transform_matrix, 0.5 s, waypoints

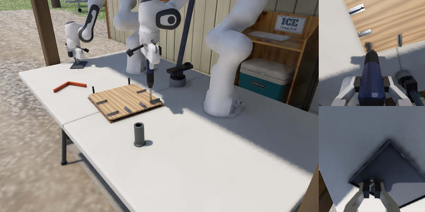R 320 -769 20, 0 1 -100, -9 100 1, 8. L 295 111 221, -1 0 -100, -37 -93 1, 33. Camera 945 966 587, -56 -67 -48, -77 64 0
right matrix: -0.996 -0.091 0.002 0.320 -0.091 0.996 0.007 -0.769 -0.003 0.007 -1.000 0.020; gripper: 0.008
left matrix: 0.928 -0.373 -0.009 0.295 -0.373 -0.928 -0.004 0.111 -0.007 0.007 -1.000 0.221; gripper: 0.033

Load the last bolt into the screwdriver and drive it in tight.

right matrix: -0.996 -0.089 0.001 0.323 -0.089 0.996 0.009 -0.769 -0.002 0.009 -1.000 0.018; gripper: 0.009
left matrix: 0.928 -0.372 0.000 0.295 -0.372 -0.928 -0.007 0.112 0.002 0.007 -1.000 0.218; gripper: 0.000
